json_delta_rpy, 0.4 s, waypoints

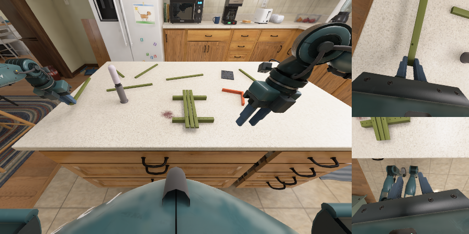R 355 -217 178, 0 19 -98, 19 -96 -19, 40. L 586 533 74, 32 2 -95, 24 -97 6, 17. Base. Head 0 45. Camera 111 0 439, 71 0 -71, 0 -100 0

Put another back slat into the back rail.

{"right": {"position": {"x": 19.1, "y": 82.6, "z": -9.6}, "rotation": {"roll": 20.1, "pitch": -4.7, "yaw": 17.5}}, "left": {"position": {"x": -2.0, "y": -52.7, "z": 109.3}, "rotation": {"roll": -18.7, "pitch": 6.7, "yaw": 12.3}, "grip": 0.00}, "head": {"pan": -0.1, "tilt": 0.0}}
